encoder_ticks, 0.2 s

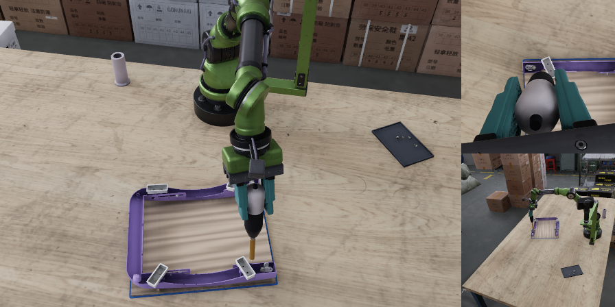R joints -33 36 -30 62 0 81 136, 547 170 245, 27 13 -95, 43 -90 0, 36. Camera 1114 230 961, -69 -13 -71, -18 98 0
1675,2462,1708,2758,2052,2971,3596,36

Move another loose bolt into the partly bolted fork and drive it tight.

1692,2465,1744,2743,2052,2988,3499,0
